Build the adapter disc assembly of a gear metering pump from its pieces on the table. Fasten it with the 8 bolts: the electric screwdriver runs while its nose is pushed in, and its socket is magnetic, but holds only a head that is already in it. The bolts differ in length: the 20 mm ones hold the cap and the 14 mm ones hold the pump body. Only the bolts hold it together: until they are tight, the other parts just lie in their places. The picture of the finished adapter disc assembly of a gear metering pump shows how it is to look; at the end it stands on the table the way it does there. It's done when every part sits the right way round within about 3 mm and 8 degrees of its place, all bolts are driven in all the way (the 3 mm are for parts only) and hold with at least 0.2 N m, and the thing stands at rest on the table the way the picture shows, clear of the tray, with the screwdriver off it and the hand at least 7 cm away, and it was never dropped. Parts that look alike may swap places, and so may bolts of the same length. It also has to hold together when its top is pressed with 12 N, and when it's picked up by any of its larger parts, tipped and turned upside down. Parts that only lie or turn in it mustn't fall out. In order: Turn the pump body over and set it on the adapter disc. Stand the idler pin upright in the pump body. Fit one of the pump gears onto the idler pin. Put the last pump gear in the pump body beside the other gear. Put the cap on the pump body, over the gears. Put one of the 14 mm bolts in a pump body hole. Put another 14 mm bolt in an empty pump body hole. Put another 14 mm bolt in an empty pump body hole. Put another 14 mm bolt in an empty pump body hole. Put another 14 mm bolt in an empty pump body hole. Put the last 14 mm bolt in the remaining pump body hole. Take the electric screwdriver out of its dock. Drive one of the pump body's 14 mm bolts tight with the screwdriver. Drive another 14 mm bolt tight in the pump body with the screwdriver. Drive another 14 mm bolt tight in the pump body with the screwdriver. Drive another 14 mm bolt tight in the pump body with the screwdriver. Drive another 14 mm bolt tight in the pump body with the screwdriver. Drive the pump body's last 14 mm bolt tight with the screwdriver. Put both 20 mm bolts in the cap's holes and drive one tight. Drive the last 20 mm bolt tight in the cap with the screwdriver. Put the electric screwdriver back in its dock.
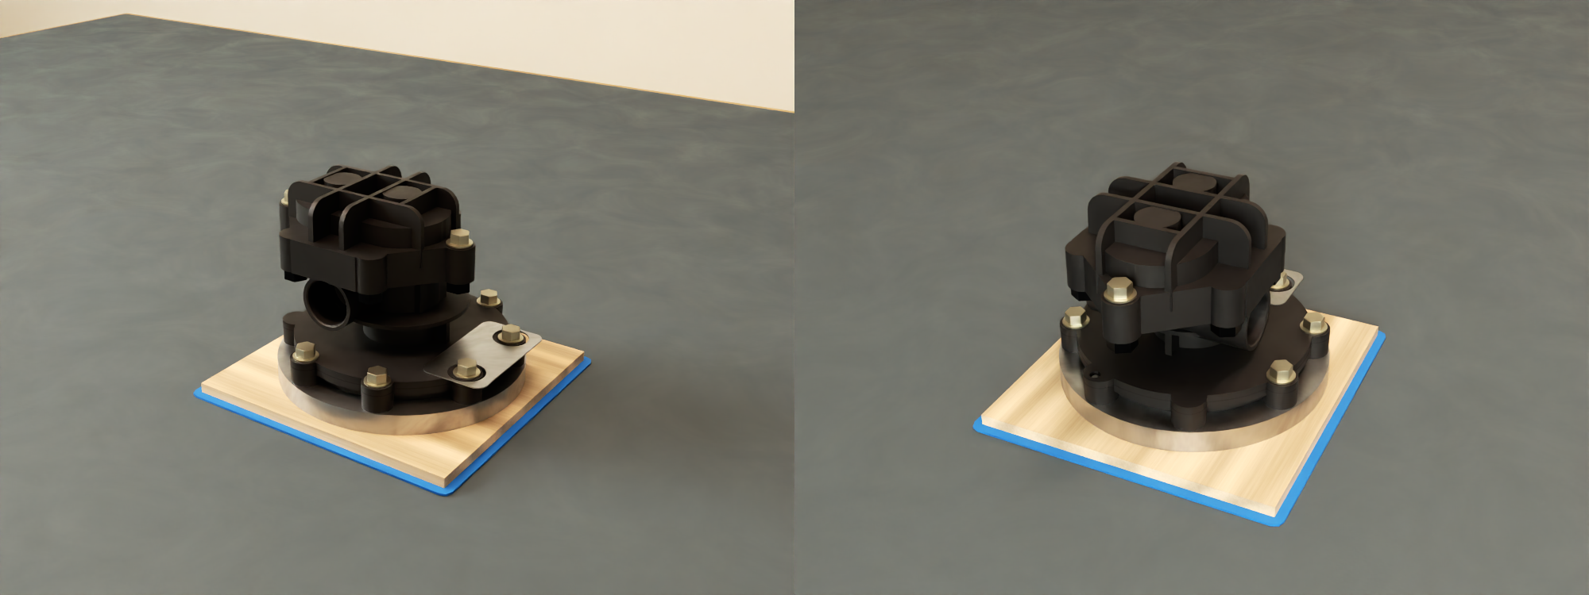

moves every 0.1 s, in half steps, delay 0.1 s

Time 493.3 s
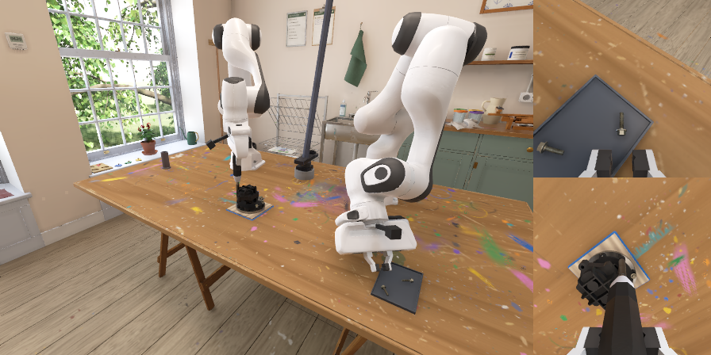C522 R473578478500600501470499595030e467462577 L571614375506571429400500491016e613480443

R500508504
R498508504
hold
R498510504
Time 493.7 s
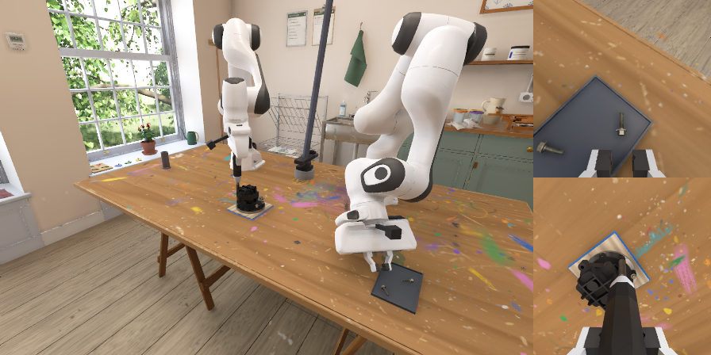C522 R473579479500600500470500595030e467462577 L571614375506571429400500491016e613480443

hold
R500510504
R500510504
R500512504
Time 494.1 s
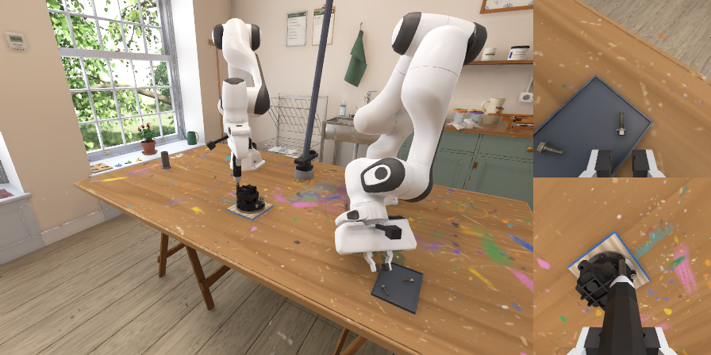C522 R473579479500600500470500595030e467462577 L571614375506571429400500491016e613480443

hold
R498510504502500500500
R498510504
hold
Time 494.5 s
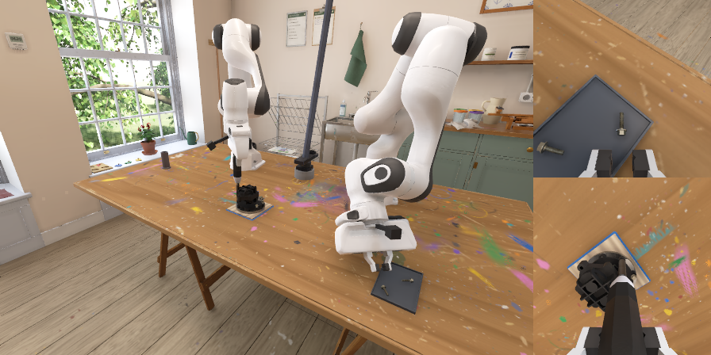C522 R473580479500600500470500595030e467462577 L571614375506571429400500491016e613480443

R500510502
R500512502
hold
R498512504
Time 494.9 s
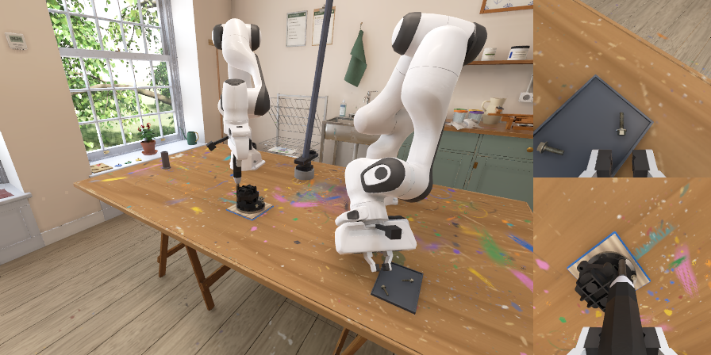C522 R473580479499600500470500595030e467463576 L571614375506571429400500491016e613480443

R498512504
R498512504
hold
hold
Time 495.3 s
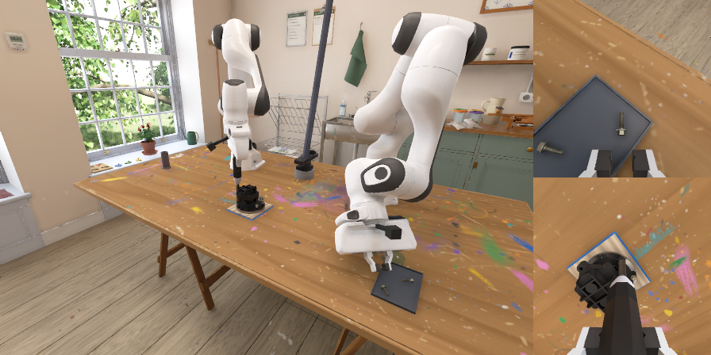C522 R473580479500600500470500595030e466463576 L571614375506571429400500491016e613480443

hold
hold
hold
hold
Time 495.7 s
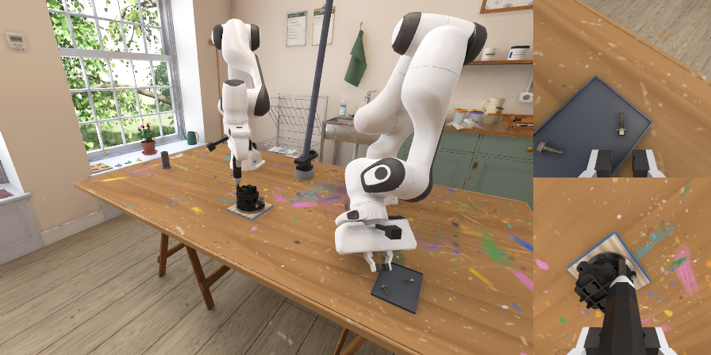C522 R473580479500600500469500595030e466463576 L571614375506571429400500491016e613480443

hold
hold
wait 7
R500502504
R500494504
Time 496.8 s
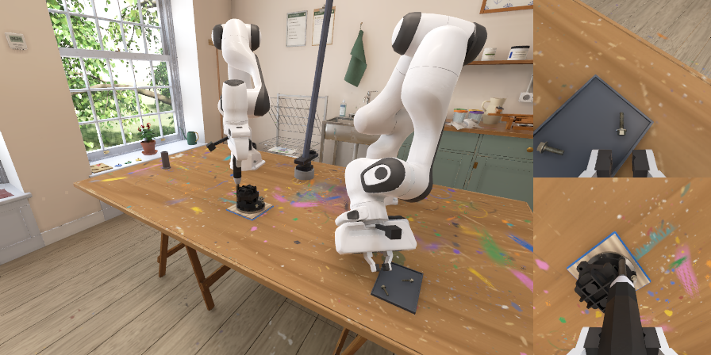C522 R473580479500600500470500595030e466463576 L571614375506571429400500491016e613480443

R501482506
R499470508
R504466524
R511478537
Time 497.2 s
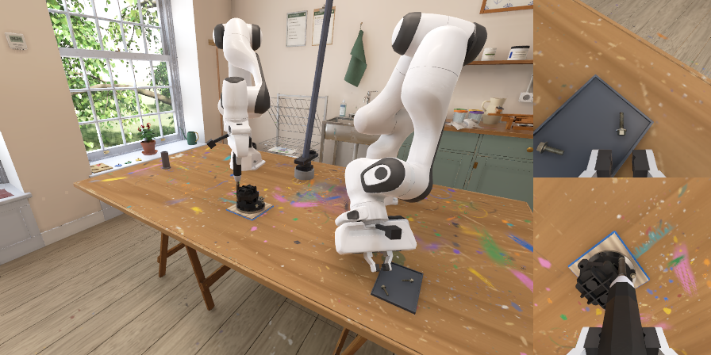C522 R473577480500600500470500595030e468462579 L571614375506571429400500491016e613480443

R523492538
R528498526
R523500512
hold
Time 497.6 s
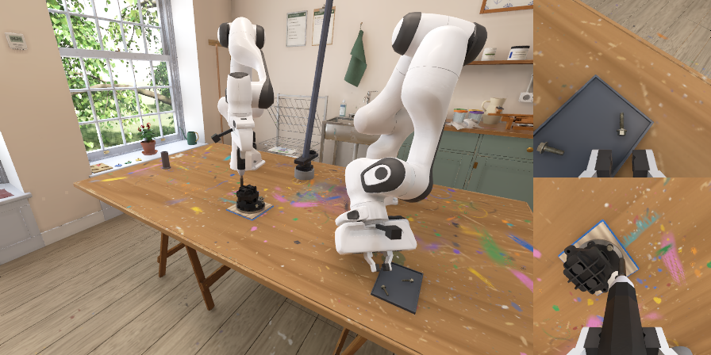C522 R477575486499600501470499595030e472461586 L571614375506571429400500491016e613480443

hold
hold
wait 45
R500502500
R502508498
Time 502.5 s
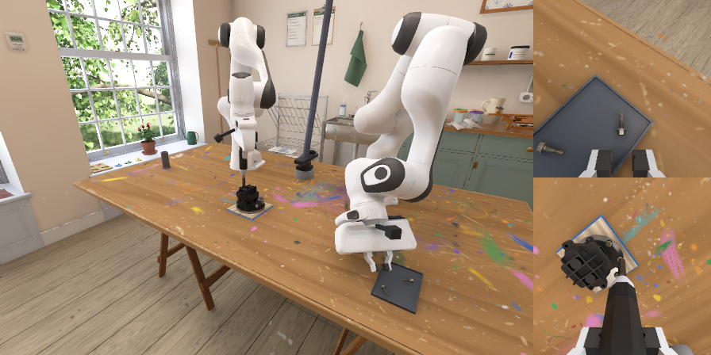C522 R478575487500600501470499595030e472461587 L571614375506571429400500491016e613480443

R502510498
R502510496498500498500
R500508498
R500508500
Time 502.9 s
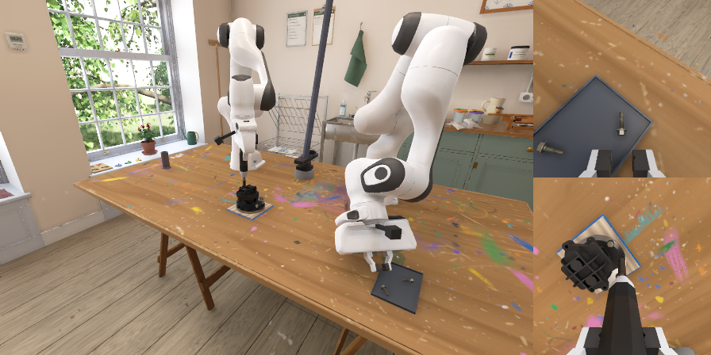C522 R478577486500600500470500595030e471461585 L571614375506571429400500491016e613480443

R500506500
R500508500
R500508502
R500510502
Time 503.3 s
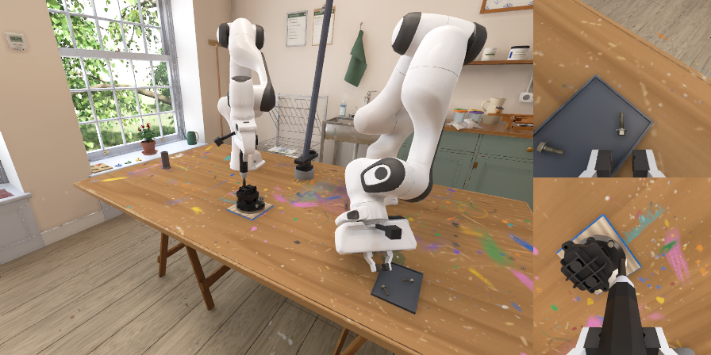C522 R478578486500600500470500595030e471461584 L571614375506571429400500491016e613480443

hold
R502508500
R502508500
R502510502
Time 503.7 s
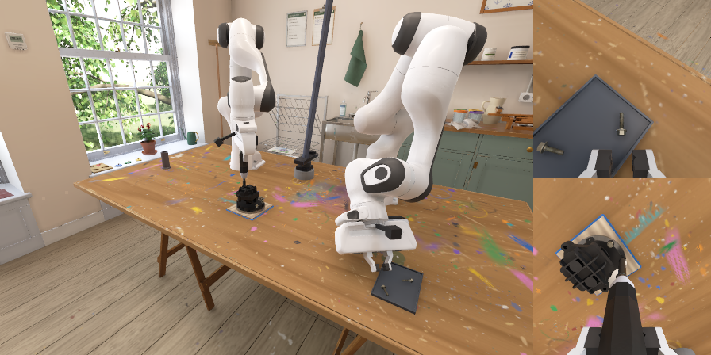C522 R478578486500600501470499595030e471461584 L571614375506571429400500491016e613480443

hold
R500506502
hold
R500508504
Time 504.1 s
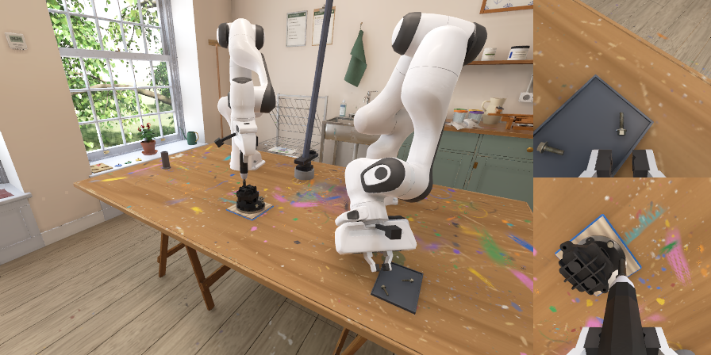C522 R478579486500600500470500595030e471461583 L571614375506571429400500491016e613480443

hold
hold
R500508502
hold
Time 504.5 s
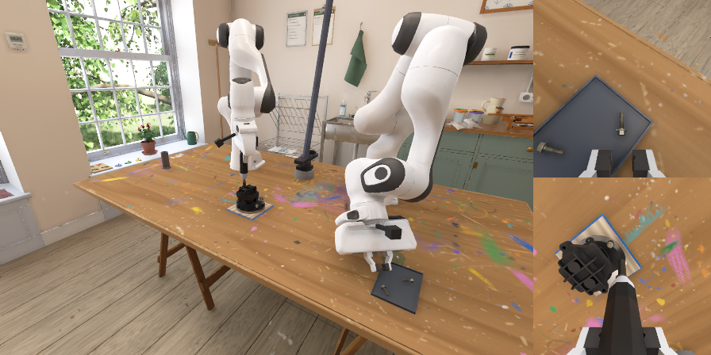C522 R478579487500600500470500595030e471461584 L571614375506571429400500491016e613480443

R500508502
R500508502
hold
R500510502
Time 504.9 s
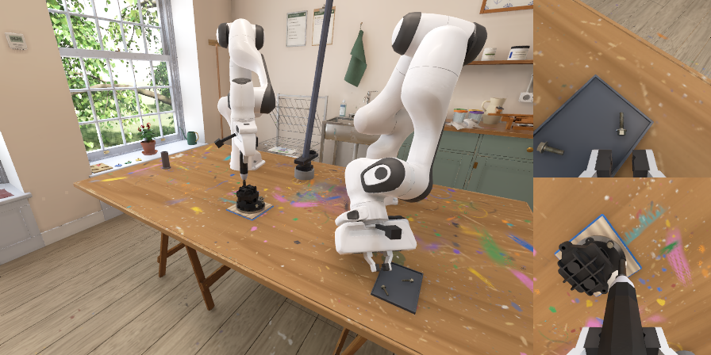C522 R478579487500600500470500595030e471461583 L571614375506571429400500491016e613480443

hold
hold
R500508504
R500510504
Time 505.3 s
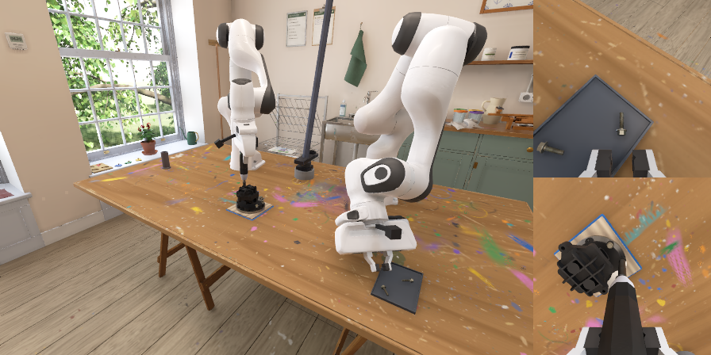C522 R478580487500600500470500595030e471461583 L571614375506571429400500491016e613480443

hold
R500510502
R500510500
R502510500
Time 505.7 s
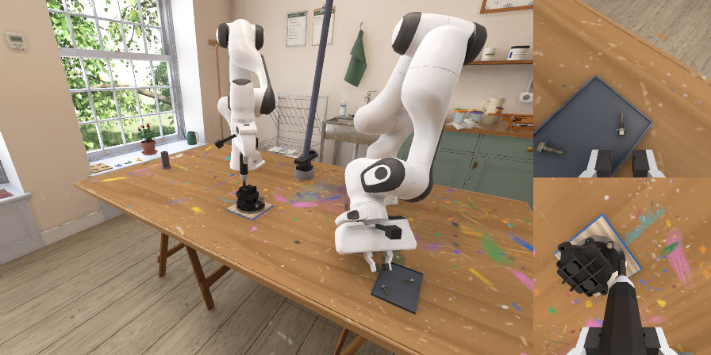C522 R478580487500600499470500595030e470461583 L571614375506571429400500491016e613480443

R500510502
hold
R500510502
hold
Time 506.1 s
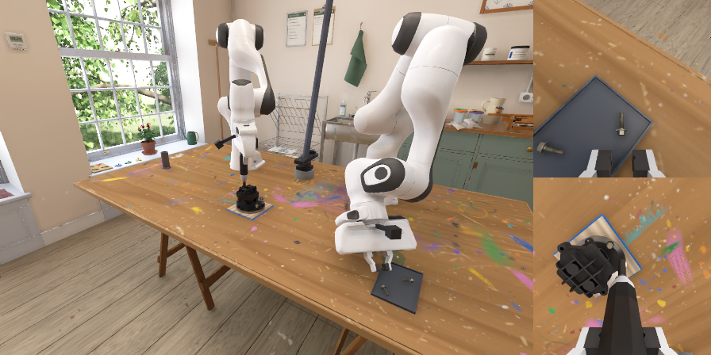C522 R478580486500600500470500595030e470461582 L571614375506571429400500491016e613480443

hold
hold
hold
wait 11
R500504502
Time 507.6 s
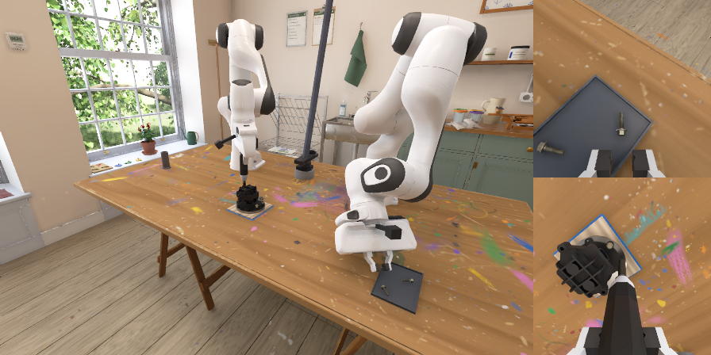C522 R478580486500600500470500595030e470461582 L571614375506571429400500491016e613480443

R500494504
R502482504
R504472504
R517466509
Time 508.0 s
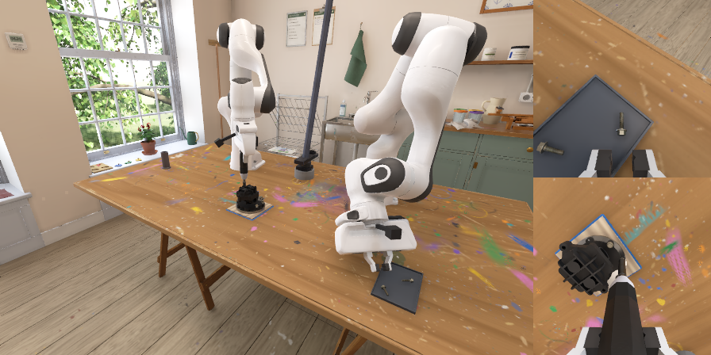C522 R478578487500600499470501595030e471461584 L571614375506571429400500491016e613480443

R535474515
R543488512
R540496499
R525498492
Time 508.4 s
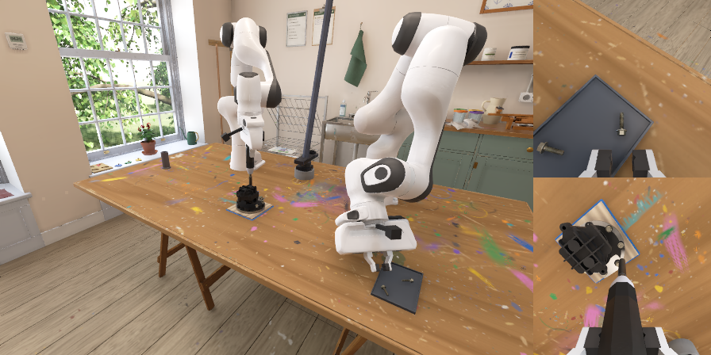C522 R485574489500600500470500595030e474460589 L571614375506571429400500491016e613480443

R512500495
hold
hold
hold
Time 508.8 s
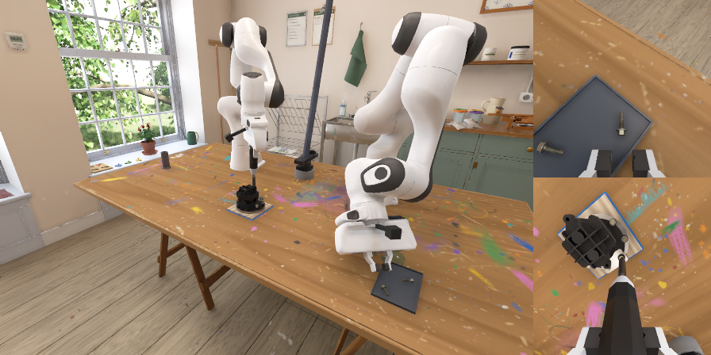C522 R488574488500600500470500595030e474461588 L571614375506571429400500491016e613480443

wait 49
R500504498
R500508498
R500512498
R502510498
R500510500
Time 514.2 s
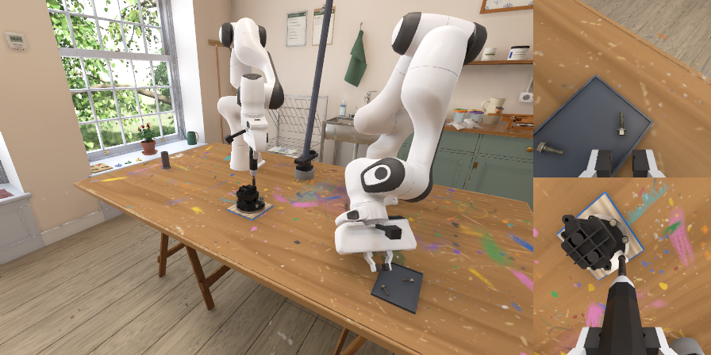C522 R488576488500600500470500595030e473461586 L571614375506571429400500491016e613480443

R500508500
R500506500
R500508500
R500508500
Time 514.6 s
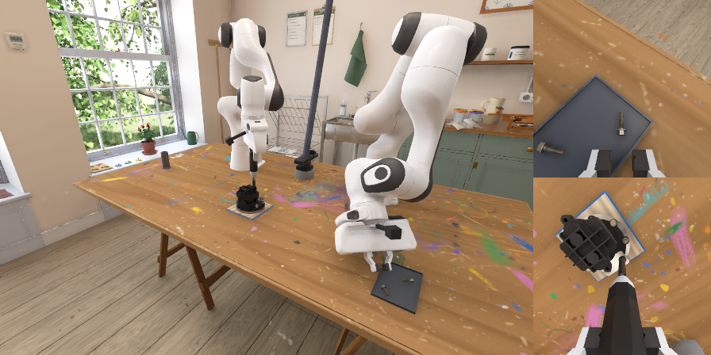C522 R488577488500600500470500595030e473461585 L571614375506571429400500491016e613480443

R500508500
R500508502
hold
R500510502
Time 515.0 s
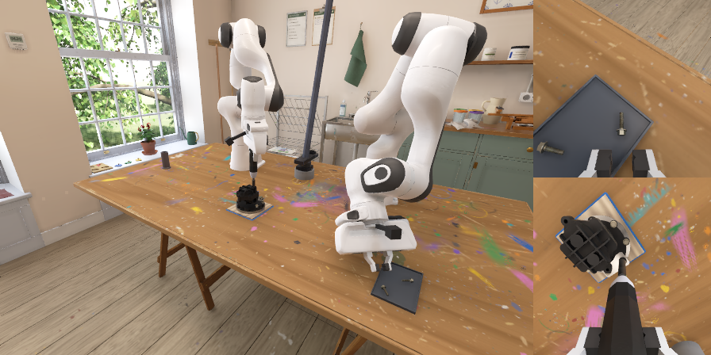C522 R488578487500600500470500595030e472461584 L571614375506571429400500491016e613480443

hold
hold
R500510502
R500506502
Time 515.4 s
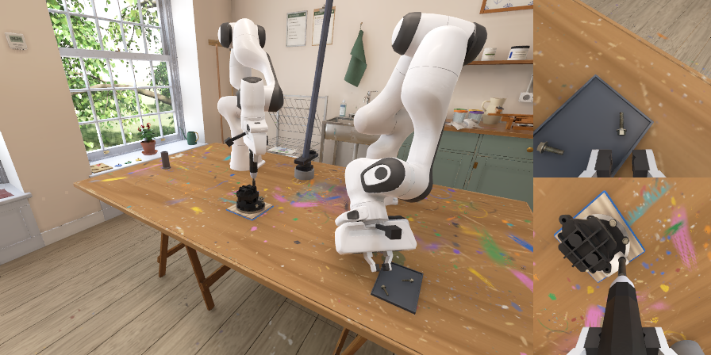C522 R488579488500600500470500595030e472461584 L571614375506571429400500491016e613480443

R498508502
R498508502
R498508502
R500508504
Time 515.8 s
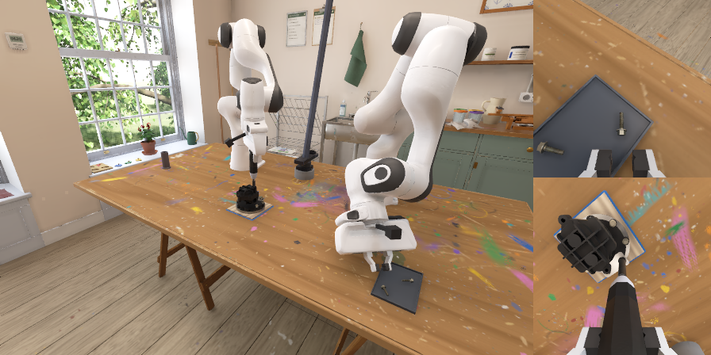C522 R488579488501600500470500595030e472461584 L571614375506571429400500491016e613480443

hold
R500508502
R500510502
hold
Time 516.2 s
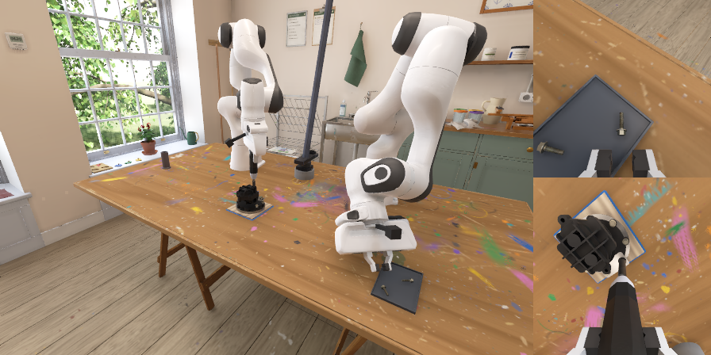C522 R488579488500600500470500595030e472461584 L571614375506571429400500491016e613480443

hold
R500508502
R500510502
hold
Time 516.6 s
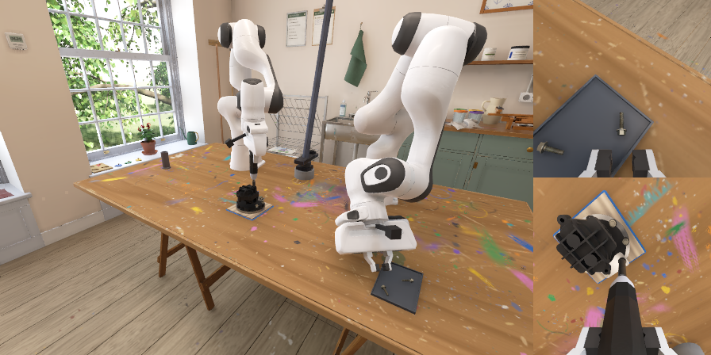C522 R488580488500600500470500595030e472461584 L571614375506571429400500491016e613480443

hold
R500510502
hold
R500510502
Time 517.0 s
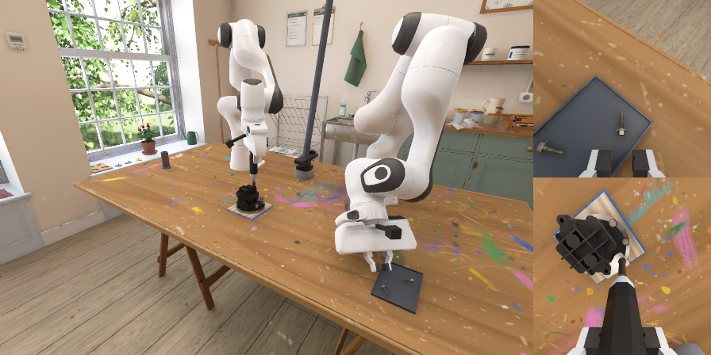C522 R488580488500600500470500595030e472461583 L571614375506571429400500491016e613480443

R498510502
R498512502
hold
hold
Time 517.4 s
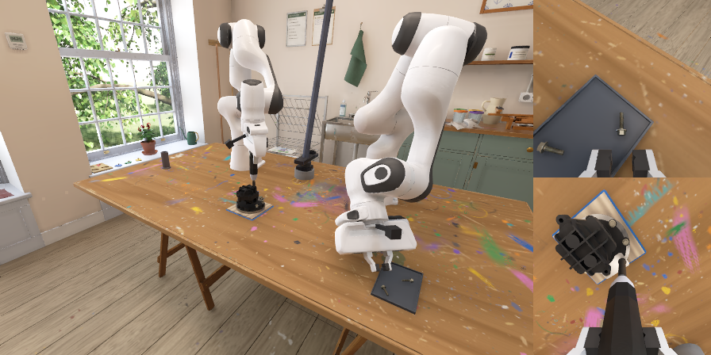C522 R488580488501600500470500595030e472461583 L571614375506571429400500491016e613480443

hold
hold
hold
hold
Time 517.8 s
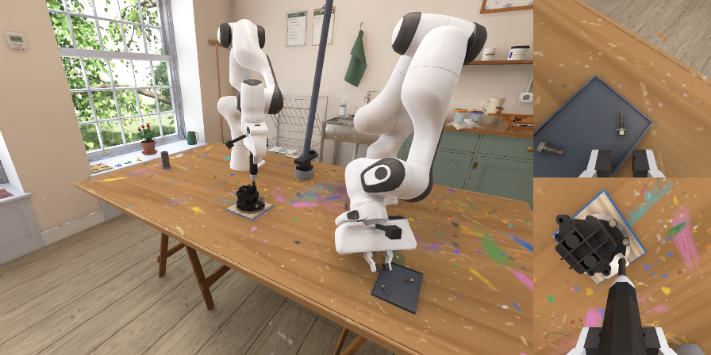C522 R488580488500600500470500595030e472461583 L571614375506571429400500491016e613480443

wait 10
R500508504
R500500504
R500488502
R502476502
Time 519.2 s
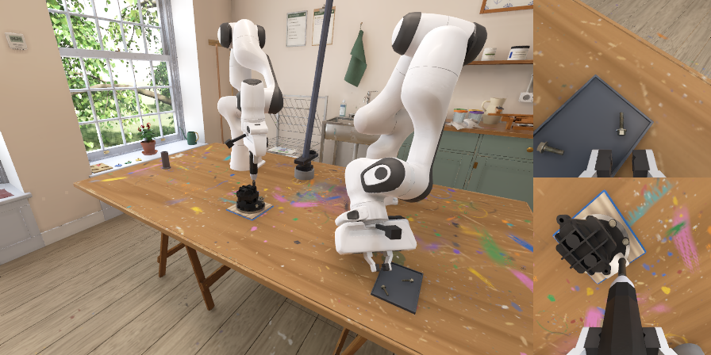C522 R488580488500600499470501595030e472461583 L571614375506571429400500491016e613480443

R512468497
R531470489
R540484481
R534496473
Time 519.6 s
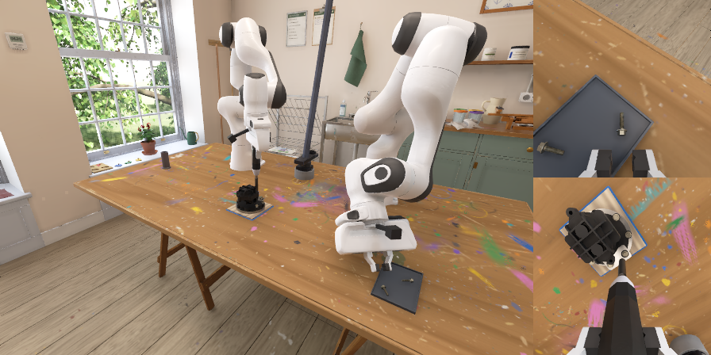C522 R492575487500600500470500595030e473461586 L571614375506571429400500491016e613480443

R520500472
R509500483
hold
hold
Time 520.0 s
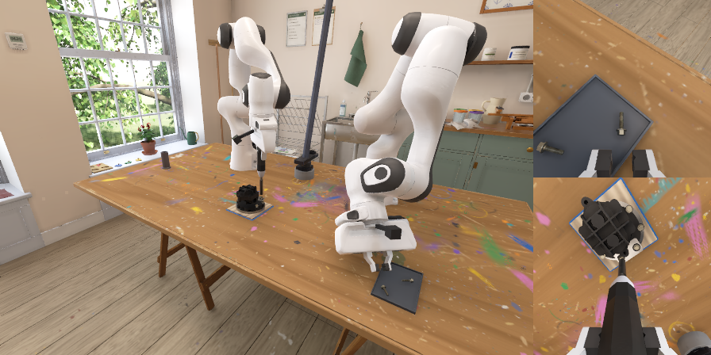C522 R495575483500600500470500595030e472462581 L571614375506571429400500491016e613480443

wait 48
R500502500
R500506498
R500510498
R502510498
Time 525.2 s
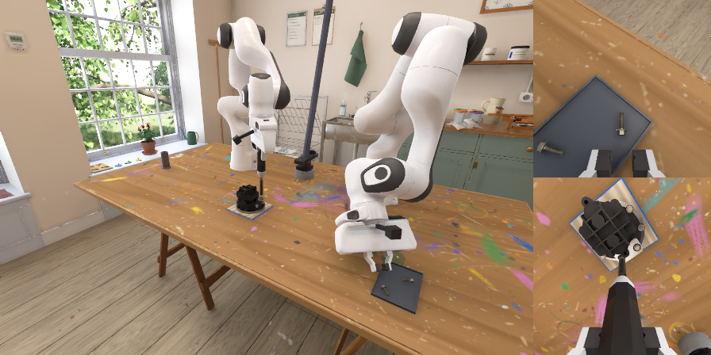C522 R495576482500600500470500595030e472462580 L571614375506571429400500491016e613480443

R502508500
R500508500
R500506500
R500508500
